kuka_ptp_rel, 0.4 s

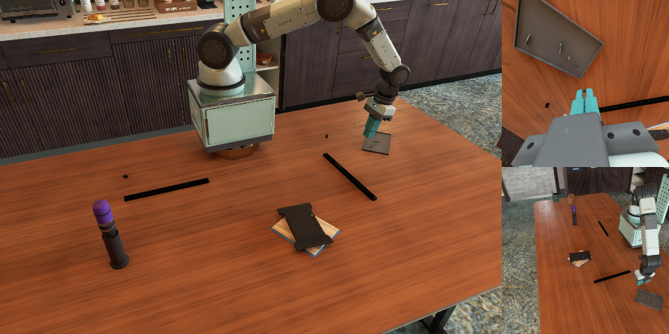R joints -58 60 14 83 -21 51 -9, 214 439 840, -2 -20 -98, 100 0 -2, 6. Camera 1099 -329 1505, -76 28 -59, 35 94 -1

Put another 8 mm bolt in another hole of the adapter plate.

PTP_REL {A1 3.64, A2 -1.49, A3 -2.23, A4 0.88, A5 5.41, A6 4.69, A7 6.82}
GRIP(0.1)
